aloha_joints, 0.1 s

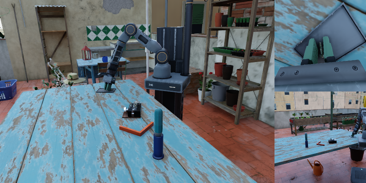R joints 73 43 113 62 25 62, 261 -408 782, 41 -8 -91, -21 -98 -1, 17. Torso joints 472. Base. Camera 1533 494 1277, -85 -42 -32, -43 90 -3
[1.270, 0.742, 1.966, 1.086, 0.429, 1.082, 0.18, 0.472, 0.000, 0.000, 0.000]

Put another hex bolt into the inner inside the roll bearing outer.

[1.270, 0.728, 1.970, 1.070, 0.434, 1.100, 0.18, 0.472, 0.000, 0.000, 0.000]
